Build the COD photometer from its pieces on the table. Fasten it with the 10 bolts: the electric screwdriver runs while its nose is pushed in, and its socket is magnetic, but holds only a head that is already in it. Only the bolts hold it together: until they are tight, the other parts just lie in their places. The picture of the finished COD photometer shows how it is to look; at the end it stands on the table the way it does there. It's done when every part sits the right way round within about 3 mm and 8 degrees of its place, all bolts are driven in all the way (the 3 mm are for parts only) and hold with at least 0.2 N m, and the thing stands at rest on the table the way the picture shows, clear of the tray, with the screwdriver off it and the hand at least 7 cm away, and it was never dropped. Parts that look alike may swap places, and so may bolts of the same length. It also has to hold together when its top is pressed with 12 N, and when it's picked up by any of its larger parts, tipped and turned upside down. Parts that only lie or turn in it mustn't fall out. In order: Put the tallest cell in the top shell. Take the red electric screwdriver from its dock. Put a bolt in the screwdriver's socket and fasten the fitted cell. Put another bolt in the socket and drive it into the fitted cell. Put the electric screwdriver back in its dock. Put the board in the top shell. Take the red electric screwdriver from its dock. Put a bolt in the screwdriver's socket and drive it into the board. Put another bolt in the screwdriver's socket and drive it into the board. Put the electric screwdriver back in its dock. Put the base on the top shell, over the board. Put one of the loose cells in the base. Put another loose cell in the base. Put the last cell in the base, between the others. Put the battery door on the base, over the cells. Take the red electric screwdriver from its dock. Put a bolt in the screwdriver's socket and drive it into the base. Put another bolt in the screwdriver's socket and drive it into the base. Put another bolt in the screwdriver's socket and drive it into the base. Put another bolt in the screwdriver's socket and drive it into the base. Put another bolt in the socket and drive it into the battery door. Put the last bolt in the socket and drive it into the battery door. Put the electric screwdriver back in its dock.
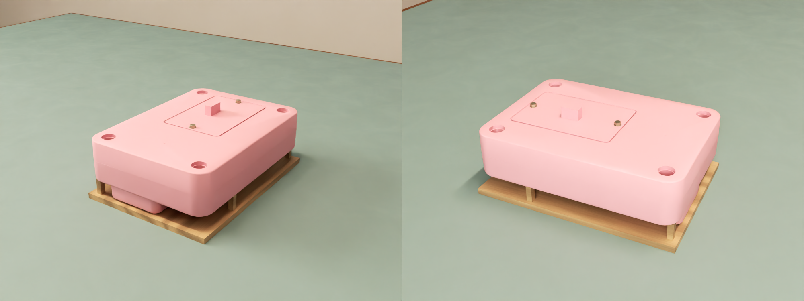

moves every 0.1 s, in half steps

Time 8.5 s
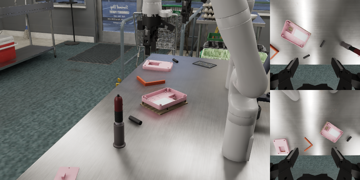C524 R562554582500600500469500405085e638472603 L515575514500600501468500405086e550480444

hold
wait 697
R499502507500504500500 L498500493500498500500
R500510523500510500500 L494500479500494500500
R499520543500522500492 L487498459500488500496
R497530564500534500500 L479500437500482500500
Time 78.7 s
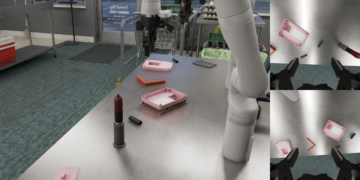C524 R562557589500600500459500409085e639472603 L513574508500600500474500404081e552479442

R496538582500542500485 L474504420500476500494
R499544594500546500500 L470508409500472500500
R499546597500550500495 L471510402500470500497
R500548598500552500500 L470514401500470500500
R503550598500552500493 L470518401501472498497
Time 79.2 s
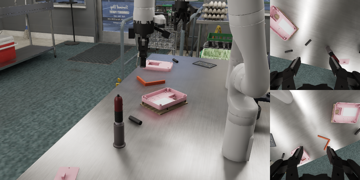C524 R561569613501600499424500435059e638472604 L506577483500600500499500400073e563476435

R506550597502552501500 L471520402500472500500
R507548596502554501493 L472520401498470499496
R513550595502554501500 L471522402498470499500
R519550595502556501494 L470526401500472500497
R523550593500556500500 L471528405500472500500
